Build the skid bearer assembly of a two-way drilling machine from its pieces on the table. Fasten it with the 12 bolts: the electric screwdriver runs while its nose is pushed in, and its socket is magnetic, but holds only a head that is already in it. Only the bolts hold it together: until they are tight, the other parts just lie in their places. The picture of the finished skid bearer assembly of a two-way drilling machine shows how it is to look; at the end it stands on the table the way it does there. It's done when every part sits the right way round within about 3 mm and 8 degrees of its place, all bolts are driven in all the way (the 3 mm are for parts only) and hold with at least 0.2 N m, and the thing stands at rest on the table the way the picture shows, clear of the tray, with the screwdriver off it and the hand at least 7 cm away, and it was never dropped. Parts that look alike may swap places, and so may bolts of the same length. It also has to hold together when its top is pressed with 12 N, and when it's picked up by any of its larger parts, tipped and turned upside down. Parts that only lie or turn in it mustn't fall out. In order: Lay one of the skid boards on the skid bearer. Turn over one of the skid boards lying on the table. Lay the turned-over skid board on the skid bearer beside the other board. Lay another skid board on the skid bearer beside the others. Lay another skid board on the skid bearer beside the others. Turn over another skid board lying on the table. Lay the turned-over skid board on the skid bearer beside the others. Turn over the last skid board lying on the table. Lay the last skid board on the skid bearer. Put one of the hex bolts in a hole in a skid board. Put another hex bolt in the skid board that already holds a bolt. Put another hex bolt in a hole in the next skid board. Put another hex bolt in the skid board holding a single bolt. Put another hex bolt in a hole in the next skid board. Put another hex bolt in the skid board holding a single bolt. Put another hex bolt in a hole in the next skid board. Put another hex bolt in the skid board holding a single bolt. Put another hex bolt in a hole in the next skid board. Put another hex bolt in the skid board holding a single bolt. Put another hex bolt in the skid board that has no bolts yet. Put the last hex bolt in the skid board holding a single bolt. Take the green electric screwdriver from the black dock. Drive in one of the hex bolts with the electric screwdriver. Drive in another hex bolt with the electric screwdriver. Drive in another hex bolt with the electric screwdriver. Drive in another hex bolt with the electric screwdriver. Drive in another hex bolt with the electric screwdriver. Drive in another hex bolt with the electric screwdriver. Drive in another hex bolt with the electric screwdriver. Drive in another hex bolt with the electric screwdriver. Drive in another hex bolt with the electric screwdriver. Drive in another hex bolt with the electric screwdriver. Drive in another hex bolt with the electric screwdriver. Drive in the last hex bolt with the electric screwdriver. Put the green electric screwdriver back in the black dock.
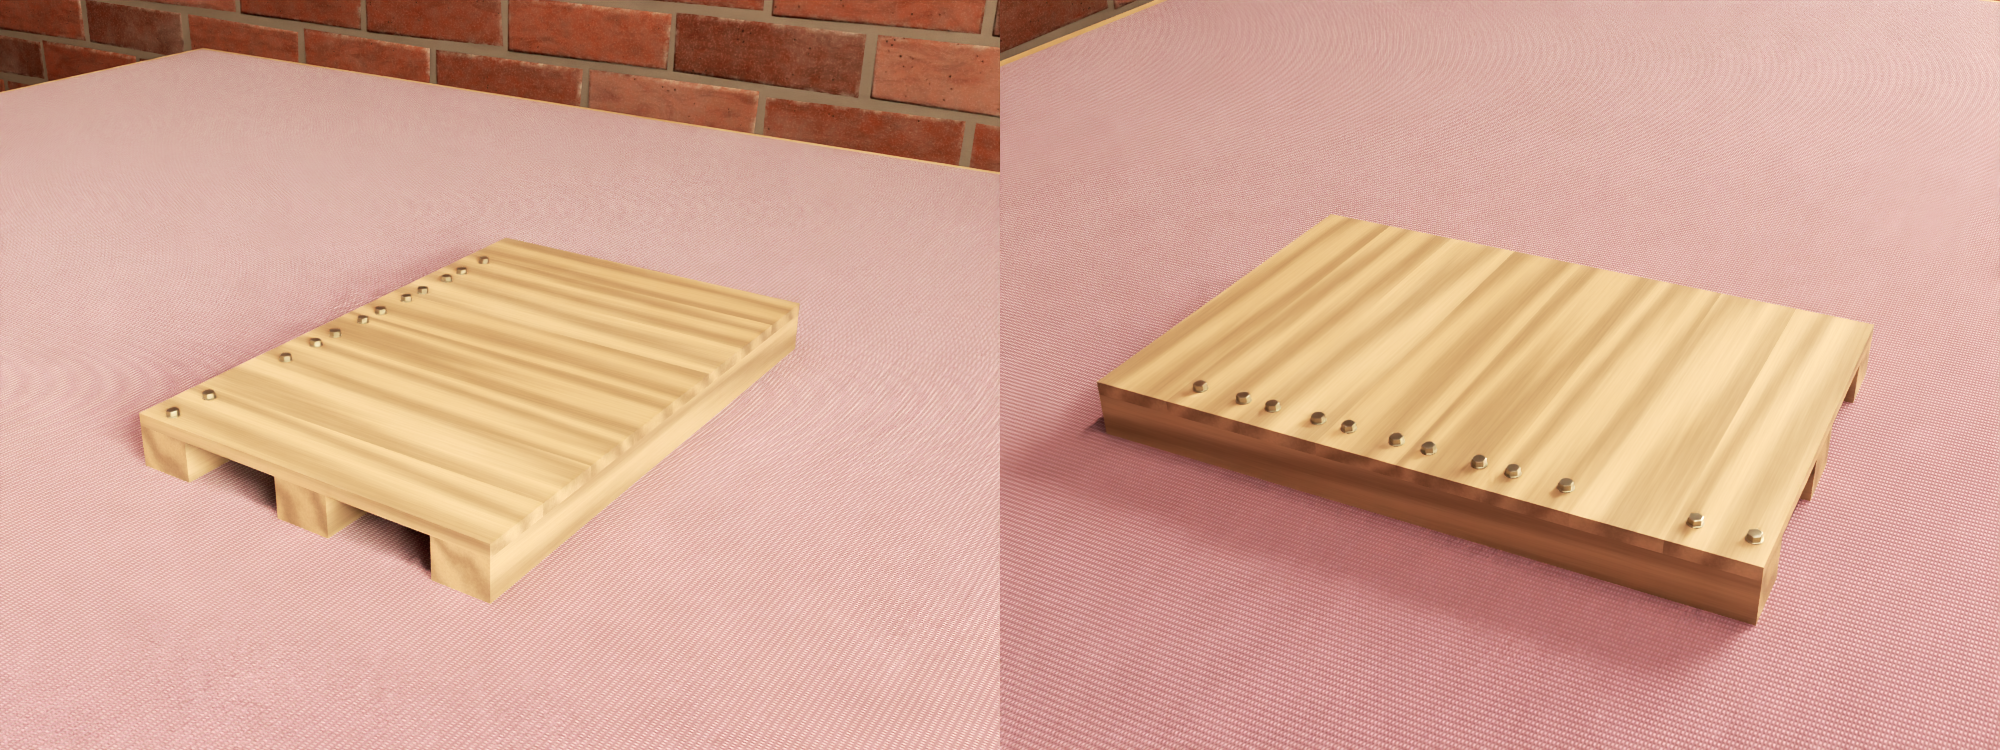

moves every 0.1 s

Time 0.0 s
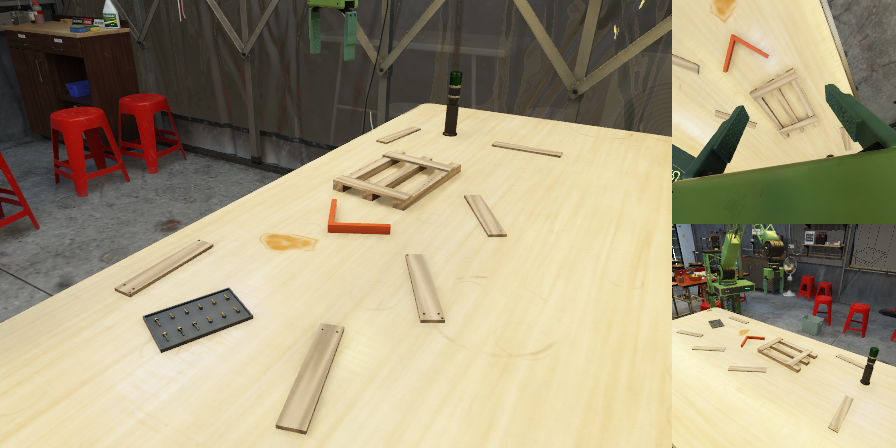C527 R499545534499600500437500578104e422417477

hold
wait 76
R500503500
R500509500e500509500
R500513500
R500509500e499511499
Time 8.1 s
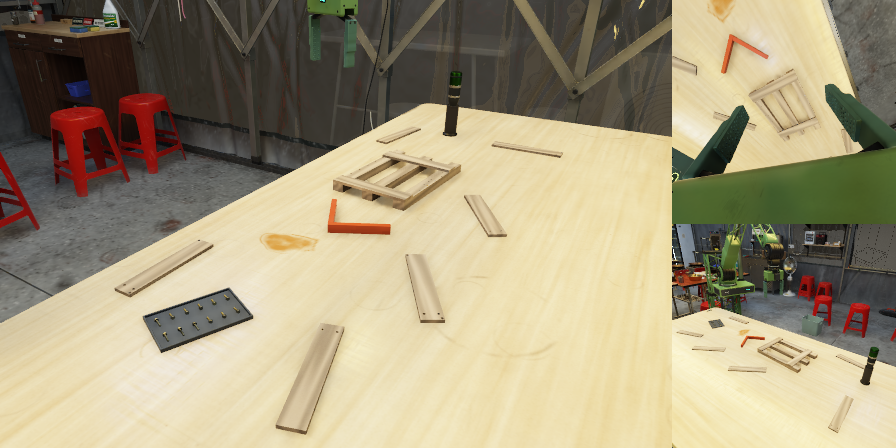C527 R499549534499600500437500578104e423419477

hold
hold
hold
hold
hold
hold
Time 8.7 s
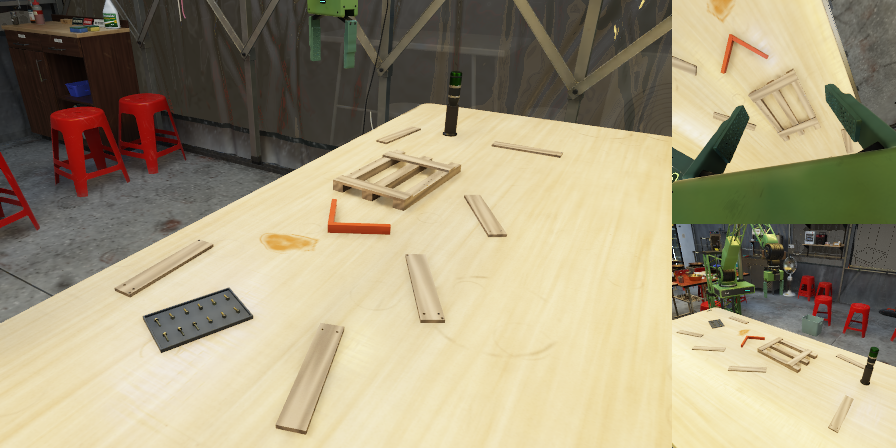C527 R499549534499600500437500578104e422421477

R501502500500499500460
R509508498500496500460
R519516495499492501465
R528525492499488501500
R533531490500485501500
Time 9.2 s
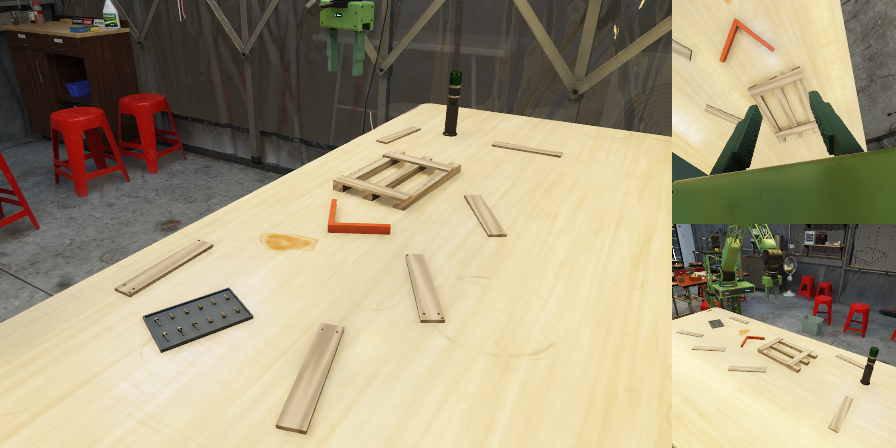C527 R508557531498600499427499568062e429426478

R535533489500483501500
R536534489500483501500
R535534490500483501500
R534533490500482500500
R535533489500482500500
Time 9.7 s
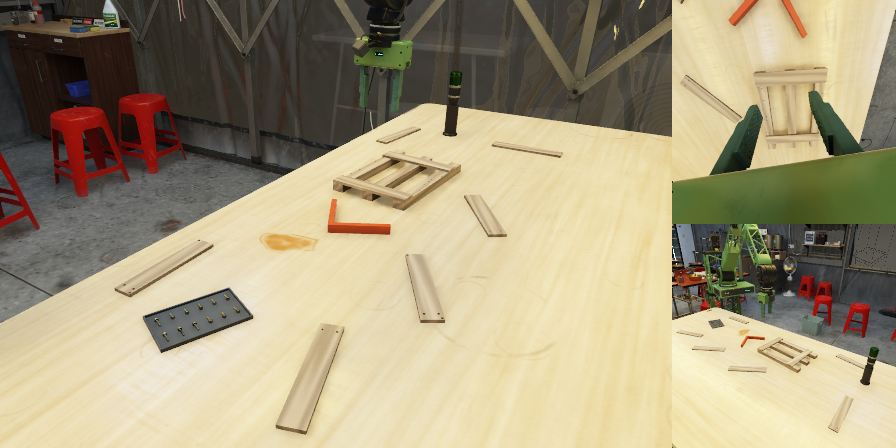C527 R527575526496600498409497540062e446443478

R536532490501483500500
R537533490501483500500
R536533490501482499500
R536533491501482499500
R536532490501483499500
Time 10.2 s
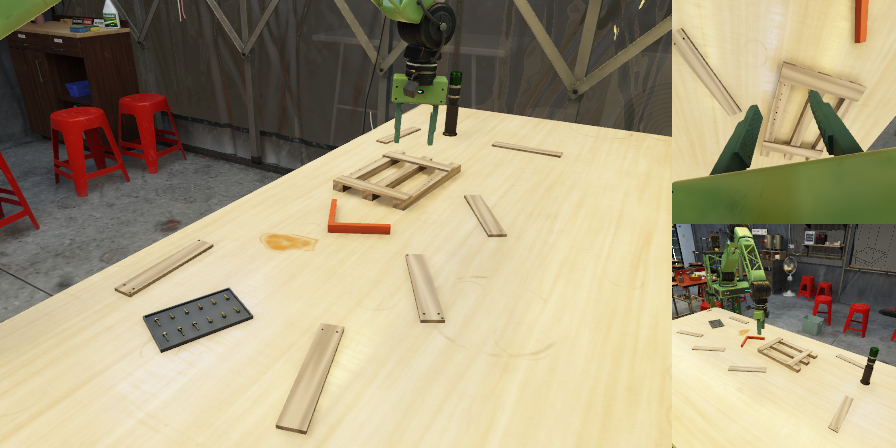C527 R547593520496600499400496508062e462462477

R534530491501484498500
R531527491501485498500
R526522492501487498500
R521519494501490499500
R511510497500495499500
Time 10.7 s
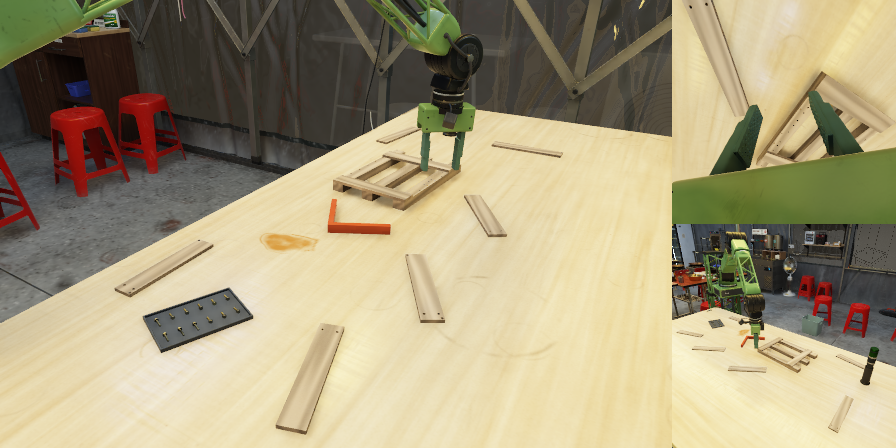C527 R561605516498600500401498485062e472478475

R504503499
hold
hold
hold
R500500500 B507502492
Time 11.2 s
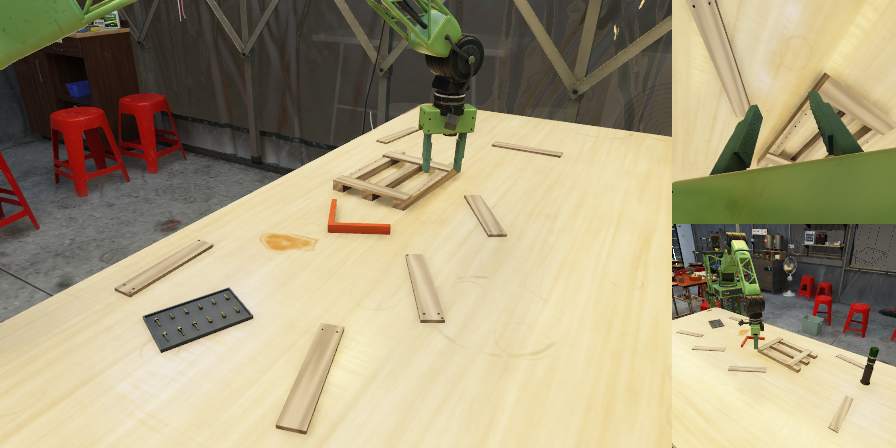C527 R561605516499600500401499485062e473479475

B521507477
B535513461
B541516455
B536515459
B524510473
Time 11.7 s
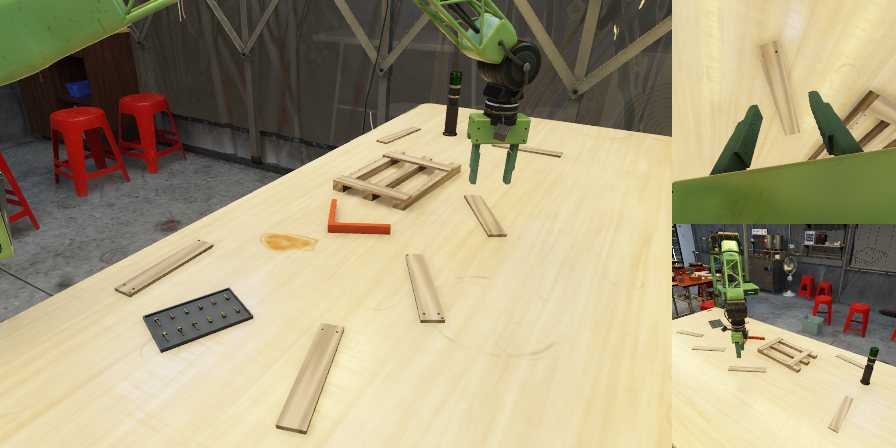C527 R585606498499600500400499499062e490479470

hold
hold
hold
hold
hold
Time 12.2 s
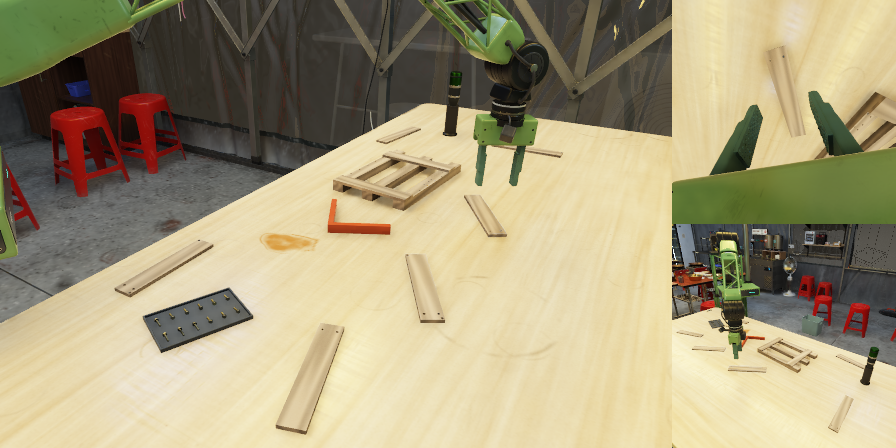C527 R586605497499600500400499499062e493479469

hold
hold
hold
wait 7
R500502500
R500510501
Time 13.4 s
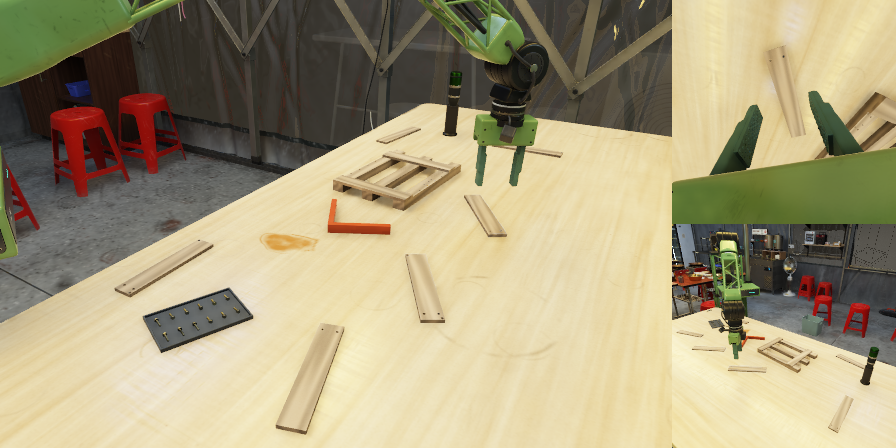C527 R586606497499600500400499499062e493479469

R500520501
R500528501
R501531501
R501529502
R501526501500499500500
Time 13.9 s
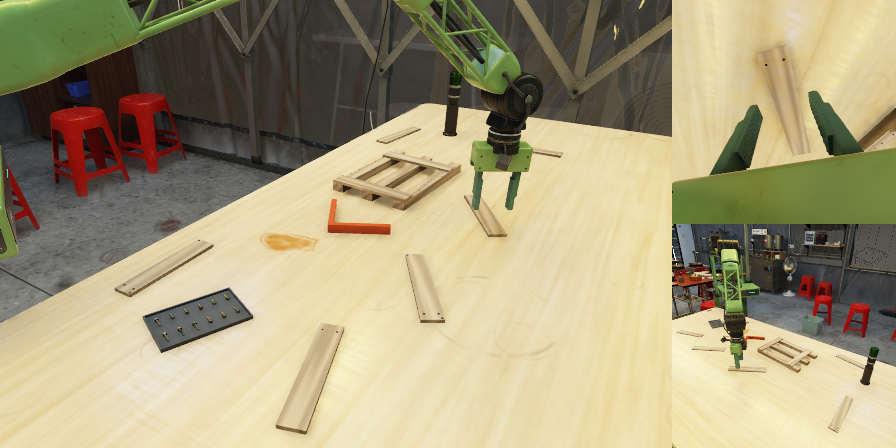C527 R586621498499600500400499499062e496488470

R500519500
R500515500
R500508501
hold
hold
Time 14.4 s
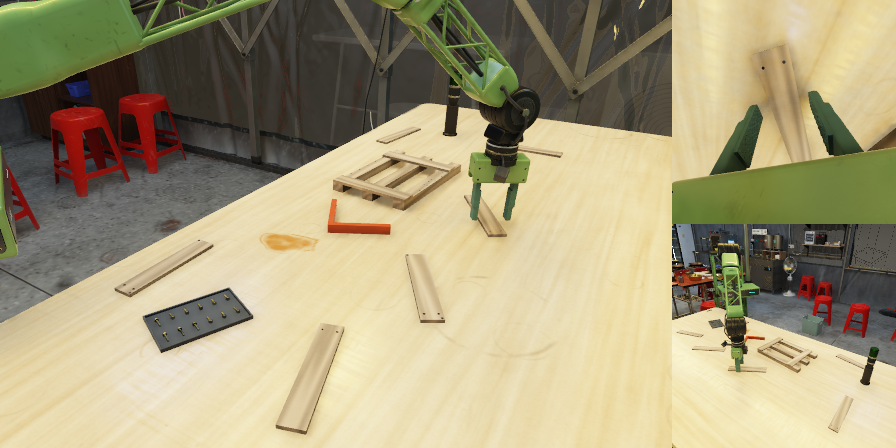C527 R586626498499600500400499498062e498492471

hold
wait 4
R500502499
R500504499
R500506500
R500505500
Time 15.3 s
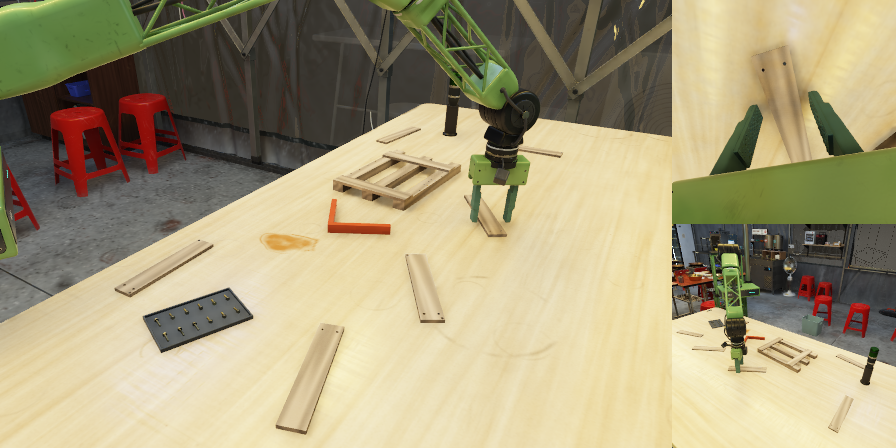C527 R586627498499600500400499498062e498493471

R500504500
R500504500
R500504500
R499504500
R500500500
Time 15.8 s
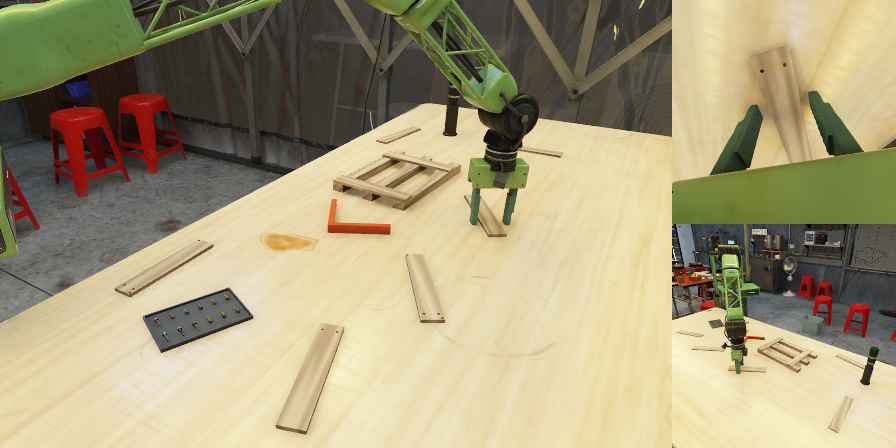C527 R586629498499600500400499498062e498494471

hold
hold
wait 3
R499500500500500500460
R499500500500500500460
R500500500500500500460
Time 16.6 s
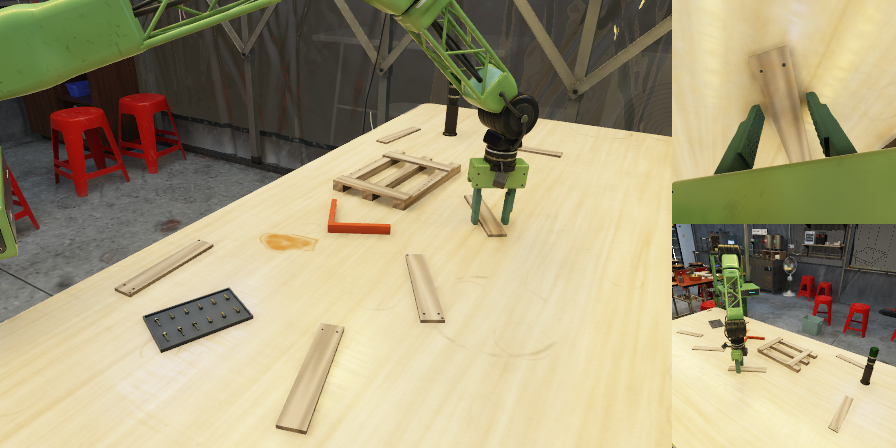C527 R586629498499600500400499498048e498494471

R500500500500500500460
R500500500500500500490
R500500500500500500490
R500500500500500500490
hold
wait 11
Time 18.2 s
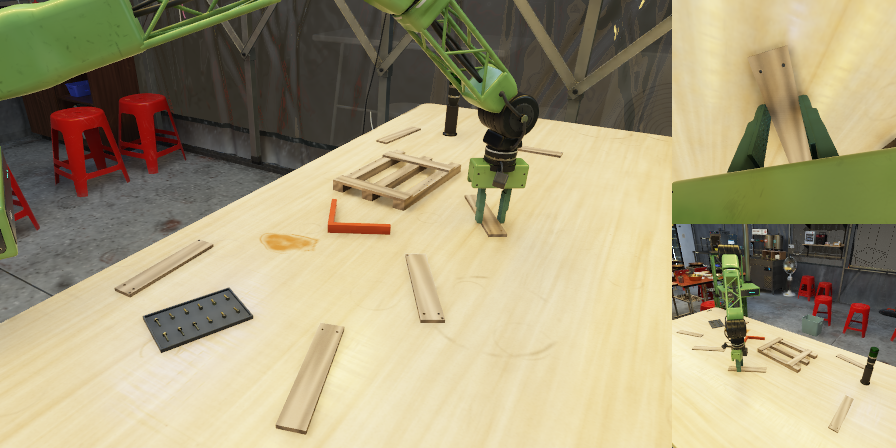C527 R586629498499600500400499498038e498494471

R500494500
R499483501
R497473509500497500500
R492470524500491500500
R487474537500487500500
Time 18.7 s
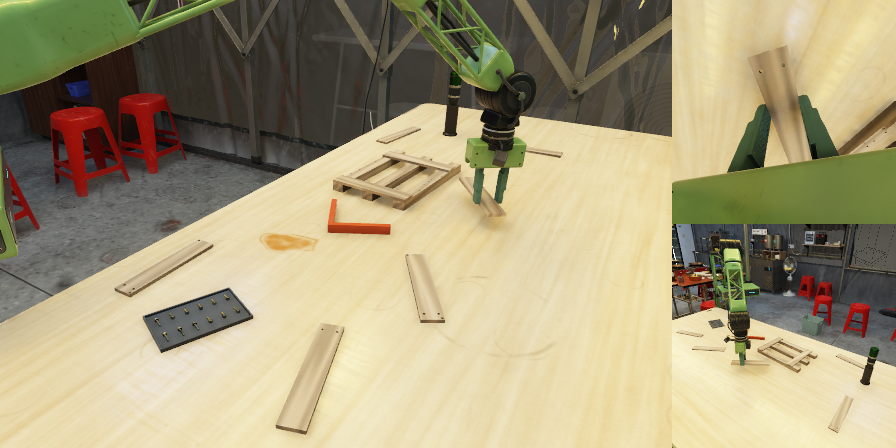C527 R584618505499600500401499490038e495487473

R484480543500484500500
R483486544500483501500
R483493546500482501500
R483497547500482501500
R483497547500482501500
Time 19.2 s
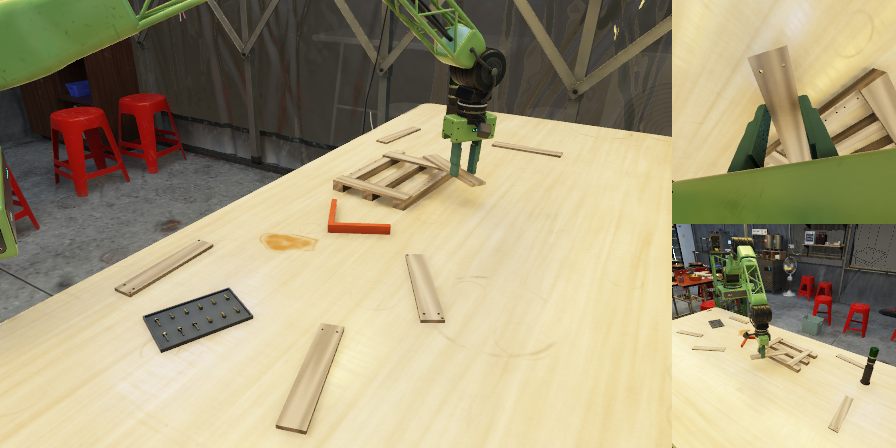C527 R575612529498600499409498458038e488484488

R482497547501482500500
R481498547501482500500
R482497547500482500500
R484496545500483500500
R485495541501484500500
